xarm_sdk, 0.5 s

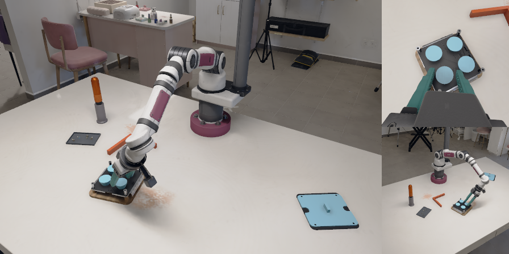R 494 -35 821, -13 -53 -84, -97 24 0, 44. Camera 973 529 1455, -71 -46 -53, -54 84 0
arm.set_servo_cartesian([494.4, -34.8, 820.7, -179.9, -33.3, -104.1])
arm.set_gripper_position(462)

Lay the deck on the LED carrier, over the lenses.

arm.set_servo_cartesian([462.6, 28.5, 843.3, -183.6, -31.8, -91.5])
arm.set_gripper_position(287)
